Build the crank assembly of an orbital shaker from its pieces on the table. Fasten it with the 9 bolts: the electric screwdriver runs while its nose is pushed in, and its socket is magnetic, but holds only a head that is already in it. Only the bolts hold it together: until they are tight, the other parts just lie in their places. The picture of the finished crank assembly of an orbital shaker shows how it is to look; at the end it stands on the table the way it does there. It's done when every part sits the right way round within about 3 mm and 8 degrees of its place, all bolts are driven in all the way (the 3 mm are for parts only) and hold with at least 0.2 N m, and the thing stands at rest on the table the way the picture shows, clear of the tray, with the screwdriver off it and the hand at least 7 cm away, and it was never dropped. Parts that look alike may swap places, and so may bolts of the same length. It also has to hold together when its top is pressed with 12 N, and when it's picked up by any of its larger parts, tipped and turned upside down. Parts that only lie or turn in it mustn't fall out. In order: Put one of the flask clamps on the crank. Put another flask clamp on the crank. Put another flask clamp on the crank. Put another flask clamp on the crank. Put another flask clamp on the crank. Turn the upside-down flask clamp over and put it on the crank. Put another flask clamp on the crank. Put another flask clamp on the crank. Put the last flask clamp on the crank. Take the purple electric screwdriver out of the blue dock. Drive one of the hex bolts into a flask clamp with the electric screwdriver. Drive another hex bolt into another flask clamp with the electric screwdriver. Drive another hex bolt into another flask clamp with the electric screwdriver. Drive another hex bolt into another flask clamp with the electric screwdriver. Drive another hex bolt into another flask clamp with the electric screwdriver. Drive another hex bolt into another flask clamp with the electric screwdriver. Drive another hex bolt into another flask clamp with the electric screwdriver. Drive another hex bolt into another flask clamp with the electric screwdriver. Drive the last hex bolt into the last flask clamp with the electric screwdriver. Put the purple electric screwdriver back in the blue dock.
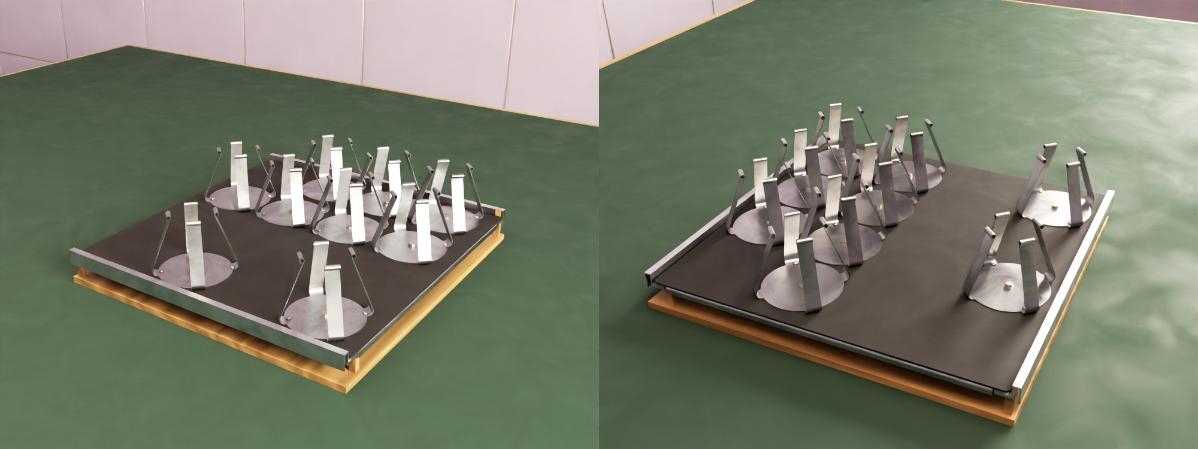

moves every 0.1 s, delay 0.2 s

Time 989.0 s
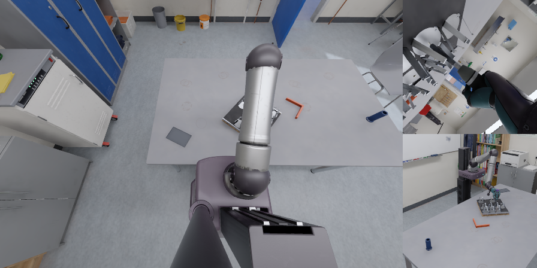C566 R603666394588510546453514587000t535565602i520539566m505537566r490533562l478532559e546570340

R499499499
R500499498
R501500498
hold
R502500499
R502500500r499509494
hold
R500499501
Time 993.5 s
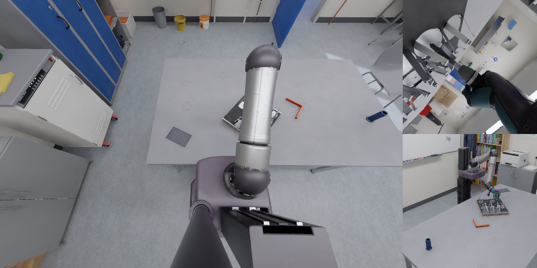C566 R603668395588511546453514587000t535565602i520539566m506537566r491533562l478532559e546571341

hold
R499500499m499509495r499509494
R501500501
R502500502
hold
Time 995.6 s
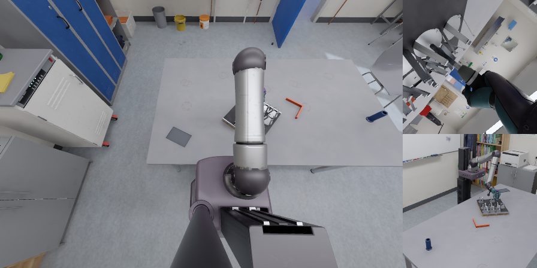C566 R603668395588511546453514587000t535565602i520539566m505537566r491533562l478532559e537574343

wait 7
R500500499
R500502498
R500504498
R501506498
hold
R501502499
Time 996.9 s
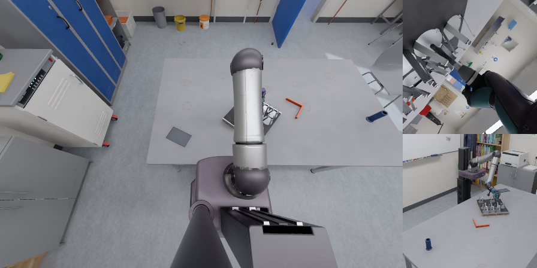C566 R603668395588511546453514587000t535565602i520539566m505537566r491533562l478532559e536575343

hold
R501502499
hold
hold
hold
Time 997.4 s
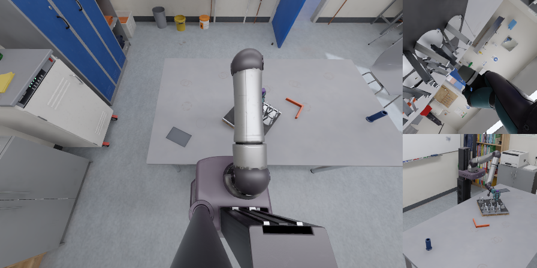C566 R603668395588511546453513587000t535565602i520539566m505537566r491533562l478532559e536575343

hold
hold
hold
hold
hold
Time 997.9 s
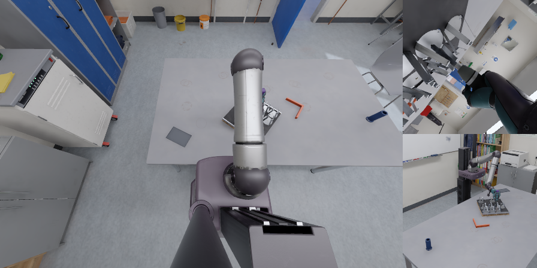C566 R604669395588511546453513587000t535565602i520539566m505537566r491533562l478532559e536575343

hold
hold
R500503499
hold
R500502499
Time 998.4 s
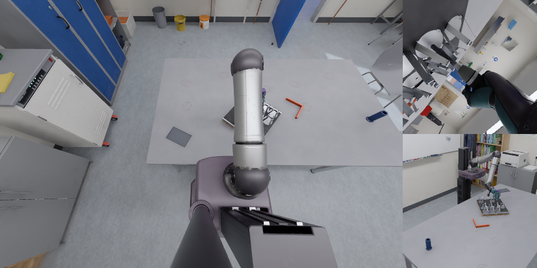C566 R604669395588511546453513587000t535565602i520539566m505537566r491533562l478532559e536575343

Rm500508495
hold
R501502498
hold
Rr500509494
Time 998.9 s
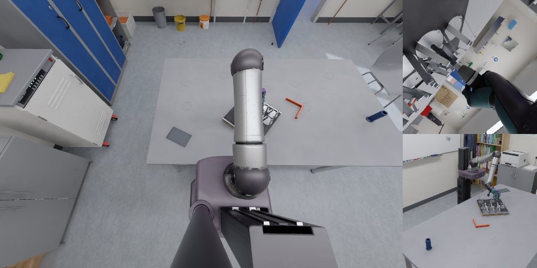C566 R604669395588511546453514587000t535565602i520539566m506537566r491533562l478532559e536575343

hold
R500503499
Rr499509494
R500502499
hold
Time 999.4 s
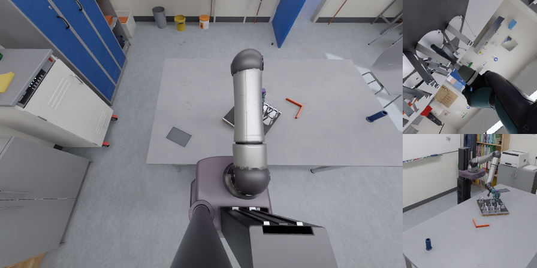C566 R604669395588511546453513587000t535565602i520539566m506537566r491533562l478532559e536576344

hold
R500502499
R500503498
R501503498l499509488
Rr498509494
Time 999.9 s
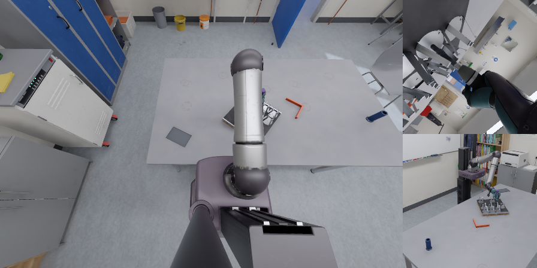C566 R603669395588511547452514587000t535565602i520539567m506537567r491533563l478532559e536576344

hold
hold
Rl500509488
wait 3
Re458526506
hold
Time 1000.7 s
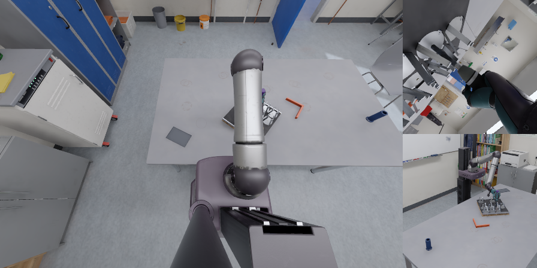C566 R604669395588511546453513587000t535565602i520539566m506537566r490533562l477532559e536576344

hold
Rr499509494
R500500498
R499498498
R499494498
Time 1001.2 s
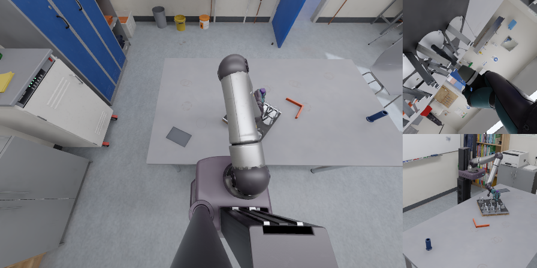C566 R604669395588512546453513587000t535565602i520539566m506537566r490533562l477532559e527581345

R499490498
R499487498r500509494l500510488
R499484498
R500488498i501506490m499509495
hold
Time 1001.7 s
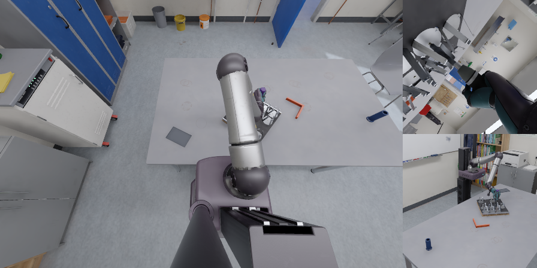C566 R603666394588510546453514587000t535565602i520539566m506537566r491533562l478532559e525579344

hold
hold
Rr498509494
Ri500506490l500510489
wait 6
R500499499
hold
hold
Ri500506491
hold
hold
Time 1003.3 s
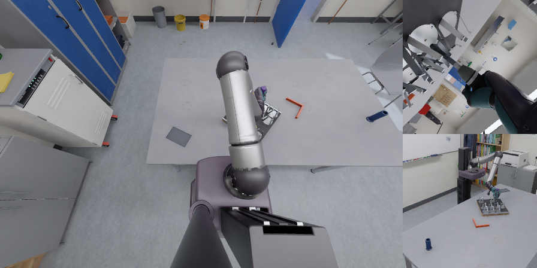C566 R603664394588510546453514587000t535565602i520539566m505537566r491533562l477532559e525577343

hold
Rm500509495
hold
Rr499509494
hold
hold
hold
hold
hold
hold
hold
hold
hold
hold
Rl499509489
hold
Ri499506491
hold
hold
hold
hold
Ri500506491
Rr499509495
Rl500510489
hold
Ri501506491
hold
Rr499509494
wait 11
Rm500508495
hold
hold
hold
Ri500506490
hold
hold
hold
hold
hold
hold
Rm499508495
hold
hold
hold
hold
Rr498509494
hold
hold
R500493499
R500486499
R500472499i500506491
R501461499r499509494
R506456495
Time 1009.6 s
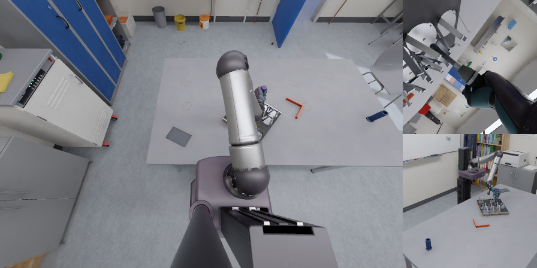C566 R603662394588510546453514587000t535565602i520539566m505537566r490533562l478532559e524575342

R513458489
R524470479
R535482470500499501500m500508495
R544493462500498501500
R547500458
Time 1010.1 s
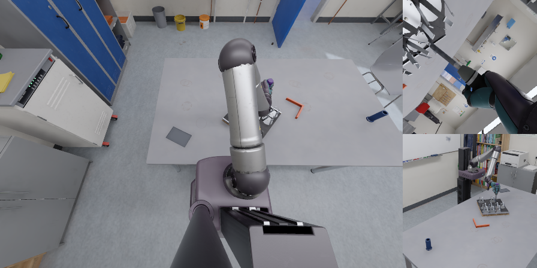C566 R606647392588510546453514587000t535565602i520539566m505537566r490533562l478532559e525563335

R545506459500498500500
R539511464500498500500
R529519474r499509494
R518527484
R509533492
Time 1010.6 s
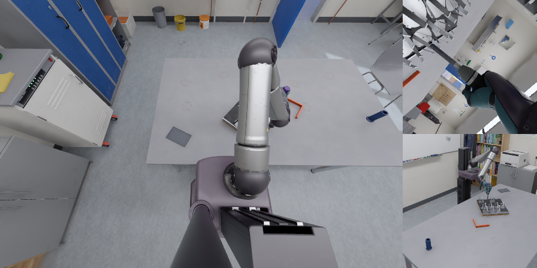C566 R623647377587510548451514586000t535565602i520539566m505537566r490533562l478532559e540565338

R503536496
R501532497
R500525498
R499515498
Rr500509493
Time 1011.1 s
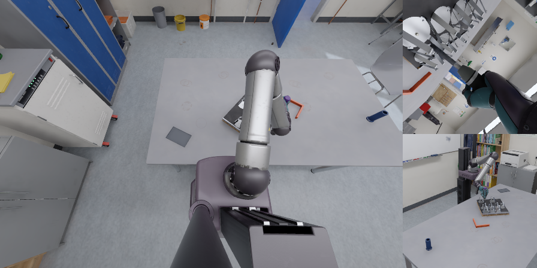C566 R628660373587510549450514586000t535565602i520539566m505537566r491533562l478532559e549577343

R499502499
hold
Rr499509494
hold
hold
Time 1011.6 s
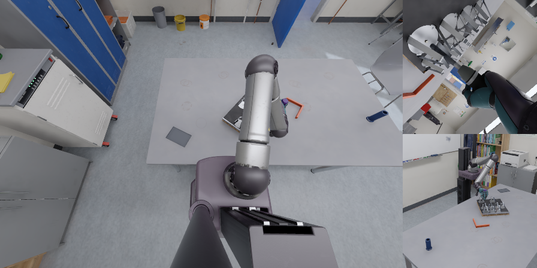C566 R628664372587510549450514586000t535565602i520539566m505537566r491533562l478532559e550581345

hold
hold
hold
hold
Rr498509494
hold
hold
hold
hold
hold
hold
hold
Rr499509494
hold
hold
hold
hold
hold
hold
Rm500509495
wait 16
Rr500509494
R500499499500499501500
R500500500500497501500
R499501501500494501500r499509494
R499502502500491500500
R498502502499489500500
R498502503500489500500
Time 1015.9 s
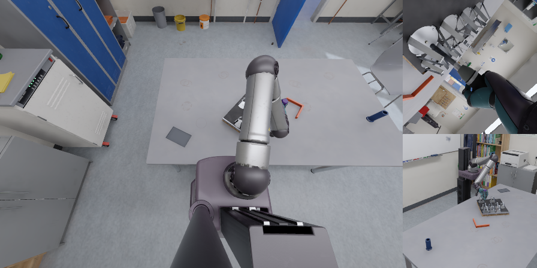C566 R627665373585510552447513584000t535565602i520539566m506537566r491533562l478532559e551582345

R498502503500488501500m499508495
R498502503500488501500
R499502503500488501500r498509494
R499502503499489501500
R498502502499491500500
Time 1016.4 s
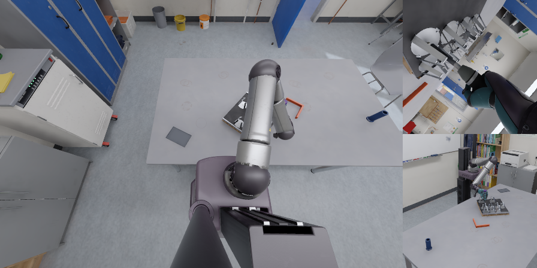C566 R626666375575510565434513574000t535565602i520539566m505537566r491533562l478532559e555586346

R499500501499494500500
hold
hold
Rl499509489
hold
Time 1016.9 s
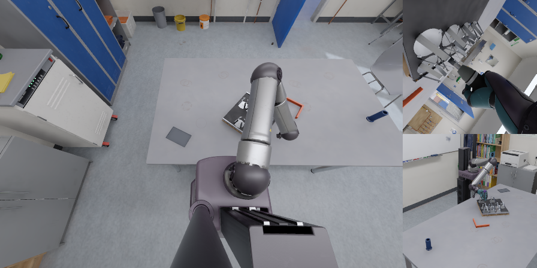C566 R626667376568510572427514567000t535565602i520539566m505537566r490533562l478532559e558589346

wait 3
Rr499509494l500509489
Ri501506491
R500500499m500508495
R500501500
R500502500
hold
R499501499
R499501498
R500501498500501500500i500506491
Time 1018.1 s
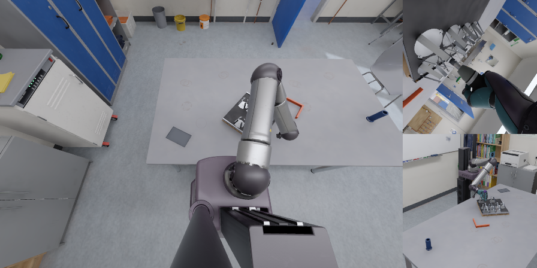C566 R626667377568510572427514567000t535565602i520539566m505537566r491533562l478532559e558590346

R501500497500503500500
R501499498500505500500
R501498498500506500500l500510488
R501498498500506500500
R501499497500506500500
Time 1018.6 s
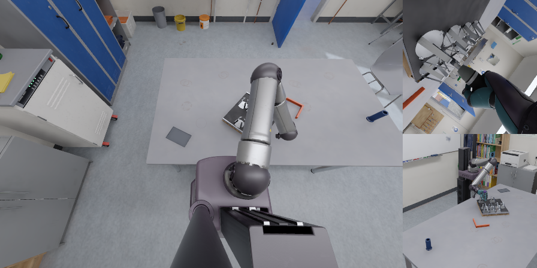C566 R626668376571510570429514569000t535565602i520539566m505537566r491533562l478532559e557589346

R501500497500506500500
R501501497500506500500
R501501497500506500500
R502502497500506500500
R501501498500506500500
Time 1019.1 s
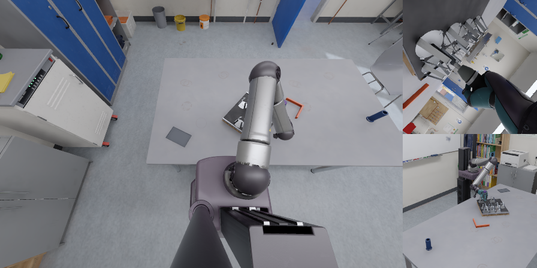C566 R627668375576510564435514575000t535565602i520539566m505537566r491533562l478532559e556588346

R500501498500506500500
R500500497500506500500
R500500496500506500500
R501500496500506500500
R501500496500506500500l500510489
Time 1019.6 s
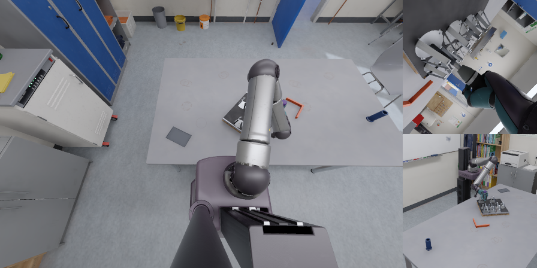C566 R627668374581511557442514580000t535565602i520539566m505537566r491533562l478532559e554586346

R501500497500506500500
R500500497500506500500
hold
R500499498
hold
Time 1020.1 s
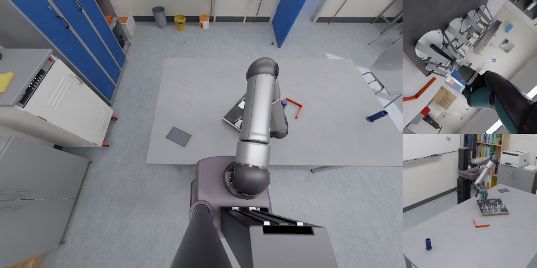C566 R628668373586511550448514585000t535565602i520539566m505537566r491533562l478532559e552584346

hold
hold
hold
Ri500506490
Rr500509494
hold
hold
Rr499509494
hold
hold
hold
hold
Rr498509494
hold
hold
hold
hold
Rl499509489
hold
hold
hold
Rm500509495
Rr499509494
hold
hold
hold
hold
Rl500510489
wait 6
Rm500508495
Ri499506491
hold
hold
hold
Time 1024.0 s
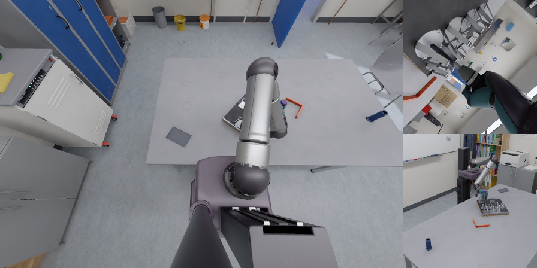C566 R628668373586511549449514585000t535565602i520539566m506537566r491533562l478532559e552584345

Ri500506491
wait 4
R500501500
R500503500i501506491
R500506501m499508495
R500506500
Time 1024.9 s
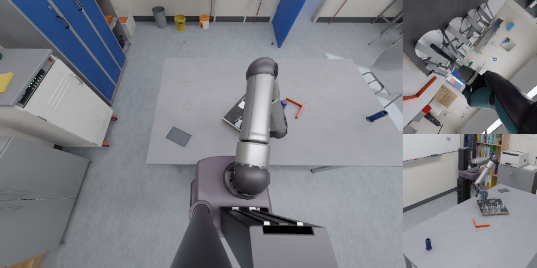C566 R628668373586511549449514585000t535565602i520539566m506537566r491533562l478532559e552584346

R501504500
R501502500
hold
hold
hold
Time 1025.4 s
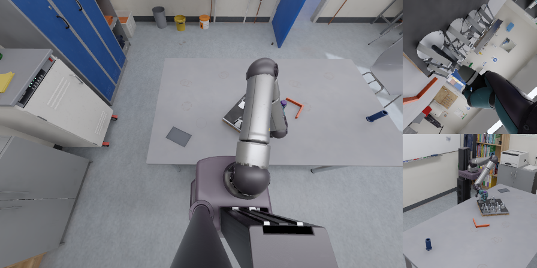C566 R629669373586512550449514585000t535565602i520539566m505537567r491533562l478532559e552585346

hold
Rr500509494
Rm500508494
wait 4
Rm500508495
Ri500506490r499509493
hold
hold
Rr498509494
hold
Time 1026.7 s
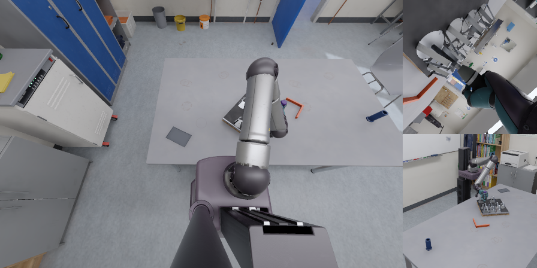C566 R629669374586512550449514585000t535565602i520539566m505537566r491533562l478532559e552584346

hold
Rl500509488
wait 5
Rr499509494
Re494511505
Ri500506491
hold
hold
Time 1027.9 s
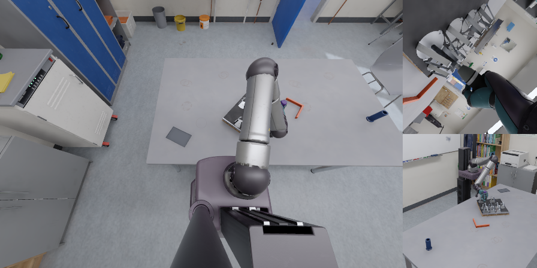C566 R629669374586512550449514585000t535565602i520539566m505537566r490533562l478532559e552585346

R500500499
R499498499
R498494499
R498490499
R498487499r500509494
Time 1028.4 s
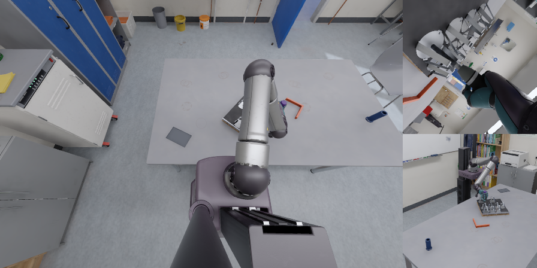C566 R629669373586512550449514585000t535565602i520539566m505537566r491533562l478532559e550586347

R498484498
R499487498
hold
Rr499509494
hold
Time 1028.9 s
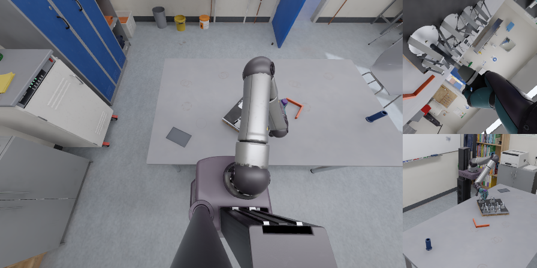C566 R628665373586510550449514585000t535565602i520539566m506537566r491533562l478532559e549583346

hold
Rr498509494
hold
Ri501506491
Rl500509489
hold
hold
Ri500506491
hold
hold
hold
hold
Rr499509494
hold
hold
Rm500509495
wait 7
Ri500506491
Rm499509495
hold
hold
Rl500510490
hold
hold
hold
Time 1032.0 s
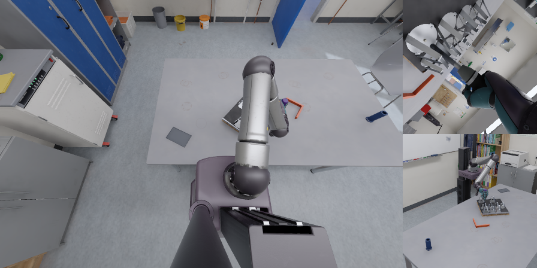C566 R628665373586510550449514585000t535565602i520539566m505537566r491533562l478532559e548583346

hold
hold
Rl499509489
Rm500508495
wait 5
R500498499
R500493499
R499487499
R499475499
R499464499l500509488
R500457499
